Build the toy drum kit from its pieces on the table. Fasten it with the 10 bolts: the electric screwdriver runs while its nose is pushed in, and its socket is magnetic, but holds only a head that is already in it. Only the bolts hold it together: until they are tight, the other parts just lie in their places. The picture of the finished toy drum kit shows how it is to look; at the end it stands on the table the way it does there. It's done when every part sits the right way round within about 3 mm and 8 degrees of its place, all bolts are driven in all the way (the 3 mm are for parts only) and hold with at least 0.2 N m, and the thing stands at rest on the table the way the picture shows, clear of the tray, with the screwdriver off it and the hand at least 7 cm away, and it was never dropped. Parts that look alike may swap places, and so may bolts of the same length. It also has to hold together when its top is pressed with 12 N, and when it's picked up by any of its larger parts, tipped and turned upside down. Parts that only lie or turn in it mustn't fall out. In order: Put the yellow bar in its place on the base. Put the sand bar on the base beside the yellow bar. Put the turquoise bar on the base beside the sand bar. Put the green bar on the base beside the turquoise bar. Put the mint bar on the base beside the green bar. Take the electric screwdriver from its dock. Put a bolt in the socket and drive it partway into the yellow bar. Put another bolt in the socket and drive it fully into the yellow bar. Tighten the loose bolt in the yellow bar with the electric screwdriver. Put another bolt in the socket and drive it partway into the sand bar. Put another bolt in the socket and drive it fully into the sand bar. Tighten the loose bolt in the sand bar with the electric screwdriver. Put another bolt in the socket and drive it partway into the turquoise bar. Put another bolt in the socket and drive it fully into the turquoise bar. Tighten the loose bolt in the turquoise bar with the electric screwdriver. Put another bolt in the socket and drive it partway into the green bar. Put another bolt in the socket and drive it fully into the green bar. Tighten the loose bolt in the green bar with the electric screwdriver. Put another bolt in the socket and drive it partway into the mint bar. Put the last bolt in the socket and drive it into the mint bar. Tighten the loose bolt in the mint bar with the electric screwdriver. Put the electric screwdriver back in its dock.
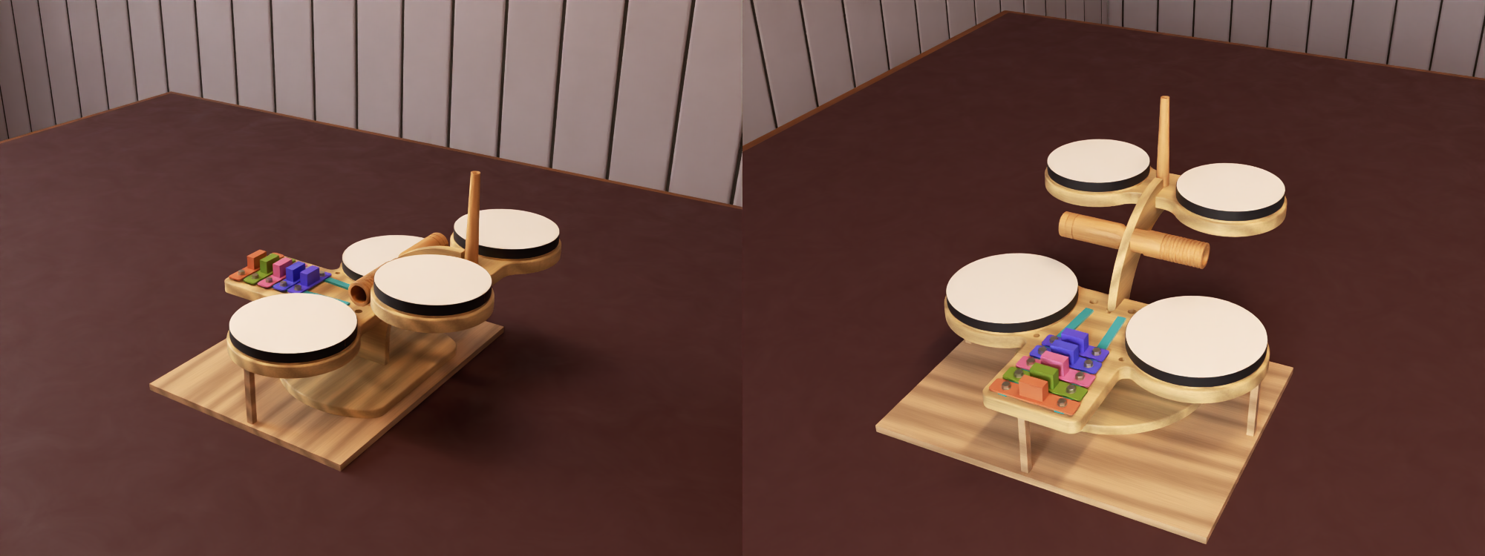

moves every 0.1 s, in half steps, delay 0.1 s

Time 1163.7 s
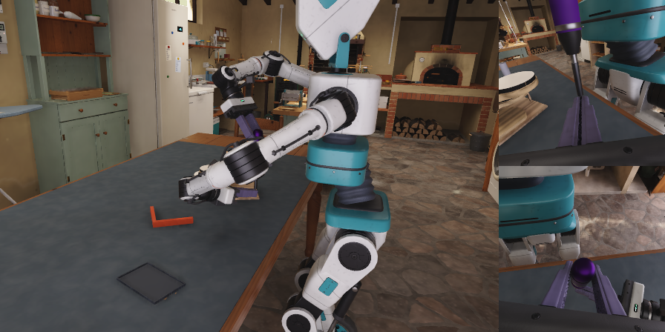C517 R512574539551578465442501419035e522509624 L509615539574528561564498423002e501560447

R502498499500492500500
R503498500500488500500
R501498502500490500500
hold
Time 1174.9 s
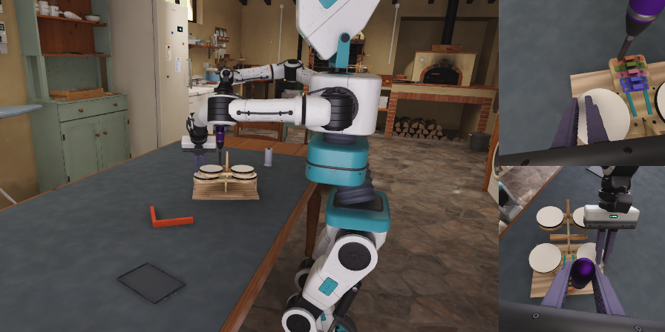C517 R472580625497578438400501507035e549516669 L454617606497587549599497511013e483540506

hold
hold
hold
hold
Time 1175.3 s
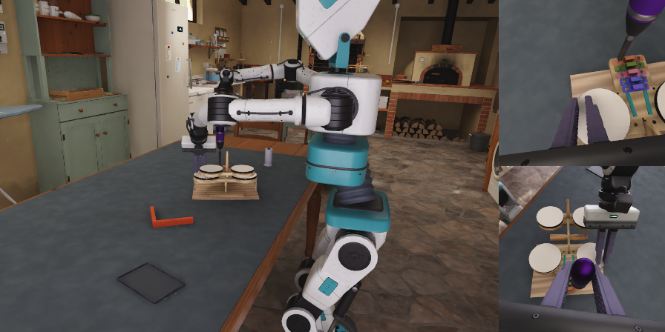C517 R472580625497578438400501507035e549516669 L454617606497587549599497511013e483540506

hold
hold
hold
hold
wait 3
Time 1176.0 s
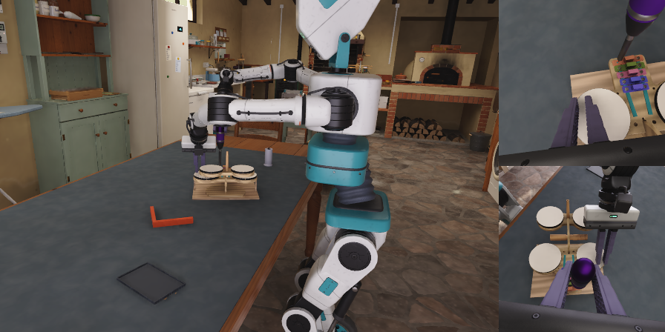C517 R472580625497578438400501507035e549516669 L454617606497587549599497511013e483540506

hold
hold
hold
hold
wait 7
